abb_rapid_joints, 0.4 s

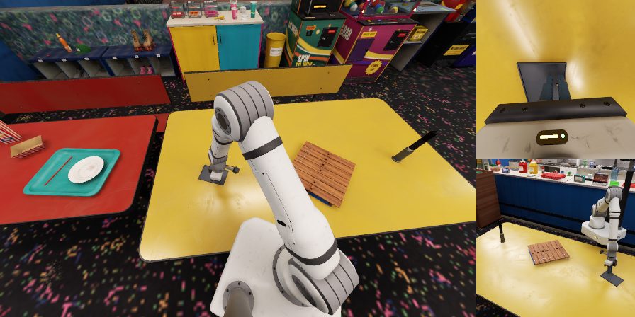R joints -57 47 112 12 17 -56, 320 427 24, -2 9 -100, -98 -20 0, 10. Torso joints 525. Base. Head 22 55. Camera -10 178 785, 53 22 -82, 38 -92 0
MoveAbsJ [-57.0,47.1,112.2,11.7,17.4,-56.0], vmax, fine, tool0;
g_MoveTo 10.1;
Set_torso [524.7];
Set_base [0.0,0.0,0.0];
Set_head [22.4,54.9];

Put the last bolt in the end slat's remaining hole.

MoveAbsJ [-57.0,47.9,112.0,12.1,16.8,-56.4], vmax, fine, tool0;
Set_head [22.3,54.9];
